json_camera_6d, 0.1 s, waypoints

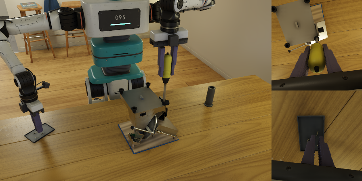R -446 175 1054, 0 85 53, 70 38 -60, 10. L 118 -71 890, 0 85 53, 95 -17 26, 34. Base. Camera 753, 0 -85 -53
{"right": {"position": [-0.446, 0.175, 1.054], "rotation": [0.714, -0.373, 0.593, 0.700, 0.382, -0.603], "gripper": 0.010}, "left": {"position": [0.118, -0.071, 0.890], "rotation": [-0.312, -0.502, 0.807, 0.950, -0.167, 0.264], "gripper": 0.034}, "base": [0.000, 0.000, 0.000]}

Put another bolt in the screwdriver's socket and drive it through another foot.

{"right": {"position": [-0.446, 0.175, 1.053], "rotation": [0.713, -0.374, 0.593, 0.701, 0.382, -0.602], "gripper": 0.010}, "left": {"position": [0.118, -0.064, 0.895], "rotation": [-0.313, -0.502, 0.806, 0.950, -0.166, 0.265], "gripper": 0.024}, "base": [0.000, 0.000, 0.000]}
